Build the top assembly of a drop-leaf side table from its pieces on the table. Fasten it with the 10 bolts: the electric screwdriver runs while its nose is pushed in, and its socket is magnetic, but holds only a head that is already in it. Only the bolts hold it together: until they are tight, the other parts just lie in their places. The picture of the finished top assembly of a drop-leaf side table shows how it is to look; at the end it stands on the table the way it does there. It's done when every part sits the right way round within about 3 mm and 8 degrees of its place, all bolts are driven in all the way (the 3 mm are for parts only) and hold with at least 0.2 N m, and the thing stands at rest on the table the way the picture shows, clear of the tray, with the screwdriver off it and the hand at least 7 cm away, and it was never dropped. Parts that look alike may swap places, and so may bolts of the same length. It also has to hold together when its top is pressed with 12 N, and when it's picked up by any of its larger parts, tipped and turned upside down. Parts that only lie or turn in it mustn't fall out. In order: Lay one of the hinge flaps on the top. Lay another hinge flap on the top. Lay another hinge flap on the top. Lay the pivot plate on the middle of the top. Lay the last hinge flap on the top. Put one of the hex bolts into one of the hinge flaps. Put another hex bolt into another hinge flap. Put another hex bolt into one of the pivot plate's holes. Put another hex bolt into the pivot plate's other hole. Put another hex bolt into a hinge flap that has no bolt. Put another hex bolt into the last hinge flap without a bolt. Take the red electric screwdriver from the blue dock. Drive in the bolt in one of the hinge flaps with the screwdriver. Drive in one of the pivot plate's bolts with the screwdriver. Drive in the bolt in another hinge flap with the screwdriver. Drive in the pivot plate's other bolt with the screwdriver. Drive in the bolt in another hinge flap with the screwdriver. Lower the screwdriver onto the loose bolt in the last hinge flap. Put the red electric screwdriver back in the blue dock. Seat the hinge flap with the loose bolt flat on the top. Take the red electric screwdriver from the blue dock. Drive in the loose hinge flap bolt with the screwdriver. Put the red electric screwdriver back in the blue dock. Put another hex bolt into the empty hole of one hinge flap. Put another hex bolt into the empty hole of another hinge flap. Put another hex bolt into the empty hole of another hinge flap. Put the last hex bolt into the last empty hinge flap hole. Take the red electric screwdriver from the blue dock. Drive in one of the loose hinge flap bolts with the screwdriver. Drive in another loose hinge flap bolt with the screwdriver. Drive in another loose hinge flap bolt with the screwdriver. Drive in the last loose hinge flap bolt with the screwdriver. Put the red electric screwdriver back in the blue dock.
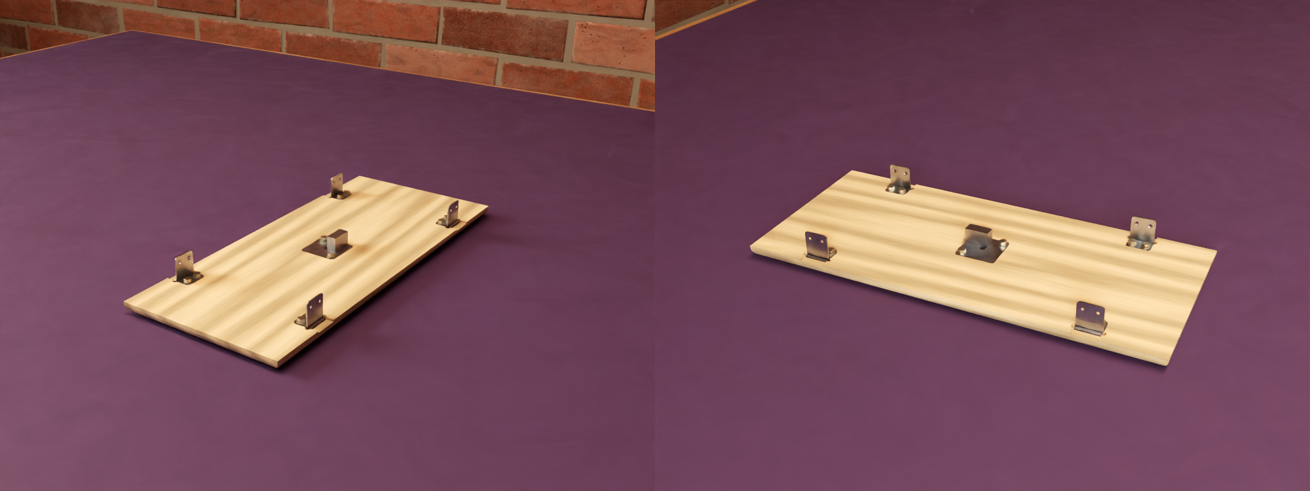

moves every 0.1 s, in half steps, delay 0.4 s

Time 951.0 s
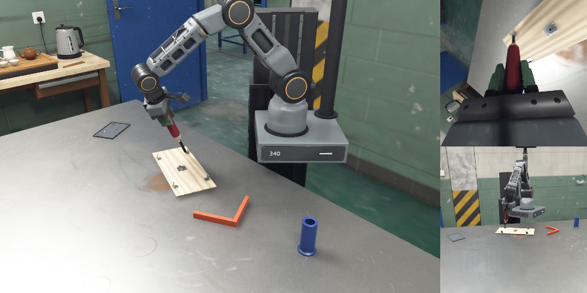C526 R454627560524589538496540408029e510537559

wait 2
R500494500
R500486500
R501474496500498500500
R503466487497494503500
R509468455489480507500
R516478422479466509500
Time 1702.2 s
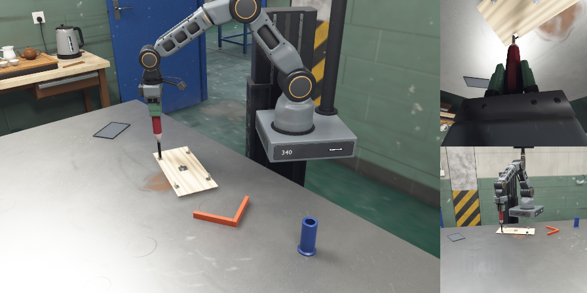C526 R442623566500600501504501400029e518536571

hold
hold
hold
hold
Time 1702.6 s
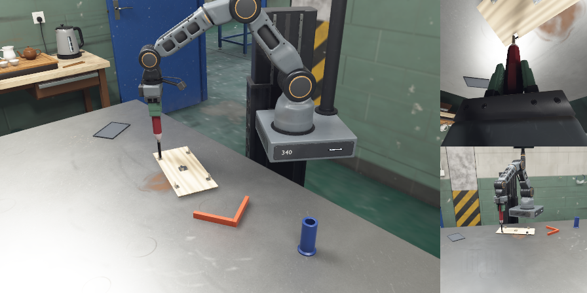C526 R442623566500600501504501400029e518536571

hold
hold
hold
hold
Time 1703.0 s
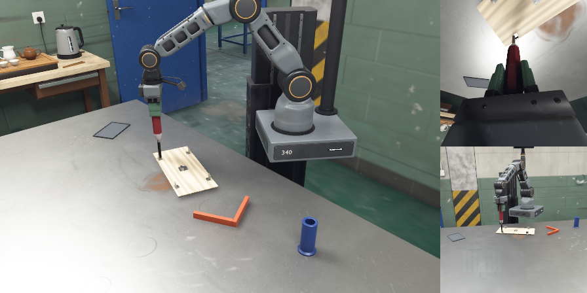C526 R442623566500600501504501400029e518536571

hold
hold
hold
hold
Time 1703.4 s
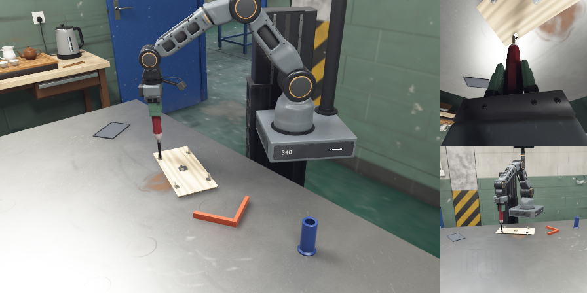C526 R442623566500600501504501400029e518536571

hold
hold
hold
hold
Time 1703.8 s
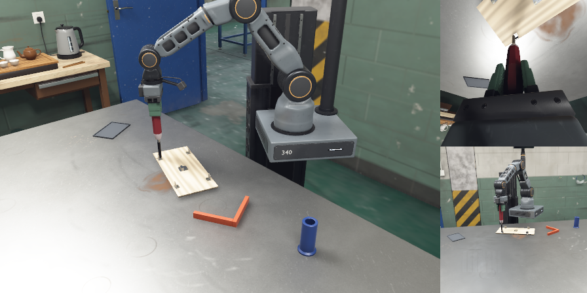C526 R442623566500600501504501400029e518536571

hold
hold
hold
hold
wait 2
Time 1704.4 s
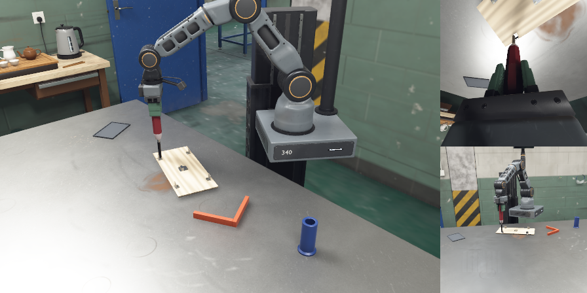C526 R442623566500600501504501400029e518536571

hold
hold
hold
hold
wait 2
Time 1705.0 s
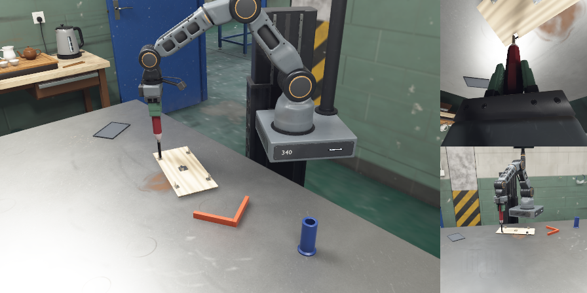C526 R442623566500600501504501400029e518536571

hold
hold
hold
hold
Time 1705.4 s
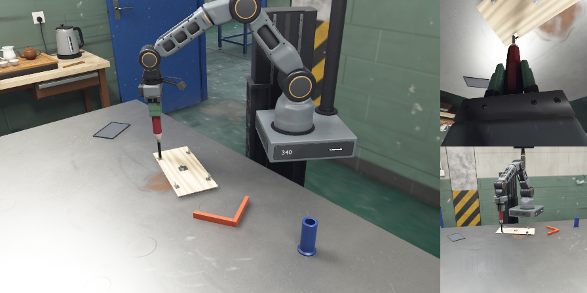C526 R442623566500600501504501400029e518536571

hold
hold
hold
hold
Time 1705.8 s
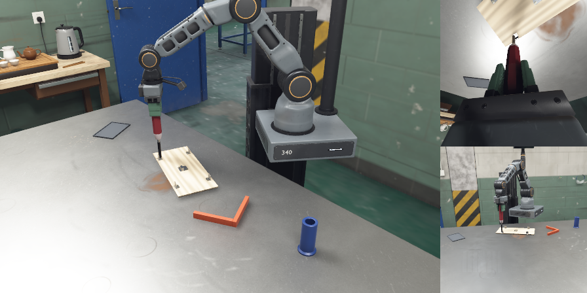C526 R442623566500600501504501400029e518536571

hold
hold
hold
hold
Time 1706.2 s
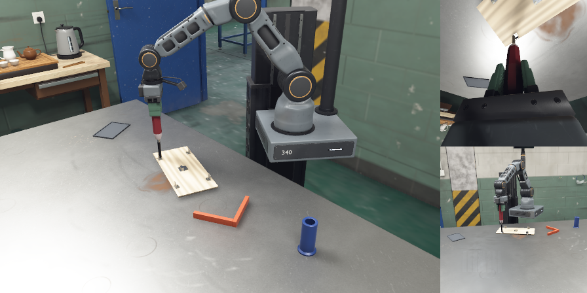C526 R442623566500600501504501400029e518536571

hold
hold
hold
hold
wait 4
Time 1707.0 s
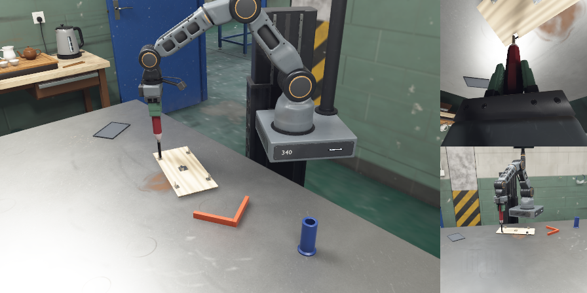C526 R442623566500600501504501400029e518536571

hold
hold
hold
hold
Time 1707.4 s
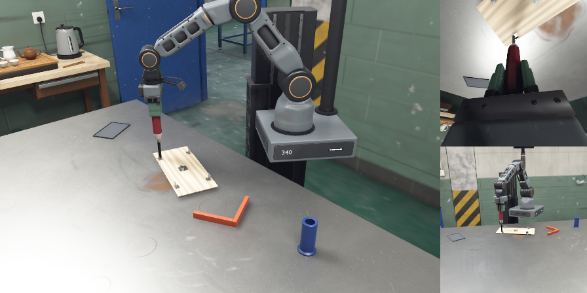C526 R442623566500600501504501400029e518536571

hold
hold
hold
hold
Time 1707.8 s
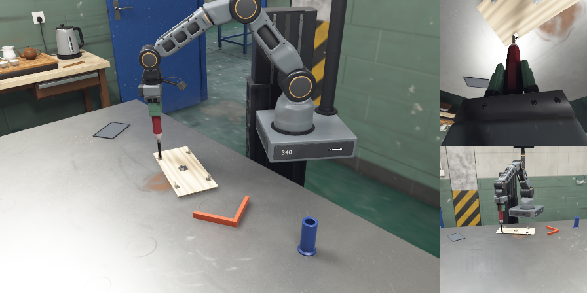C526 R442623566500600501504501400029e518536571

R502502501
R504506501
R504508501
R503510500
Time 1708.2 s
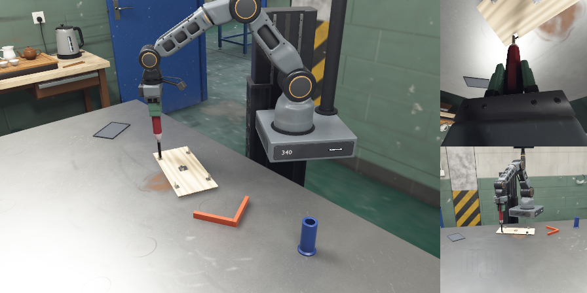C526 R442623566500600501504501400029e518536571

R502514501
R502516501
R502514501
R503516500
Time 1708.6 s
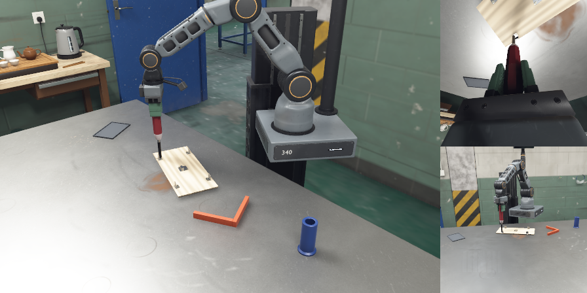C526 R442624566499600501504501400029e518535572

R503518500
R503520500
hold
hold
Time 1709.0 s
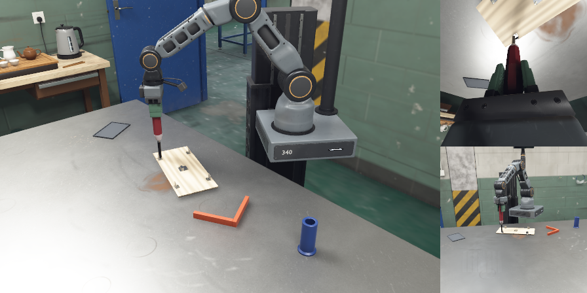C526 R442624566499600501504501400029e518536572

hold
hold
R501520498
hold
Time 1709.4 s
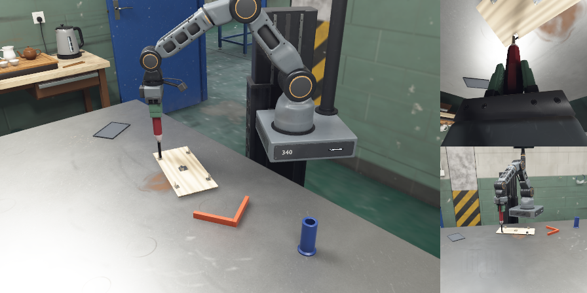C526 R442625566499600501504501400029e518536572

hold
hold
R500520500
hold
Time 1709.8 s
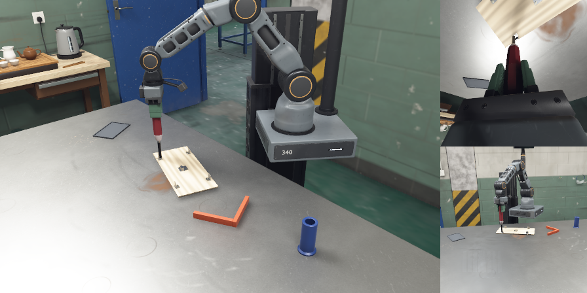C526 R442625566499600501504501400029e517536572

hold
hold
R503520500
hold
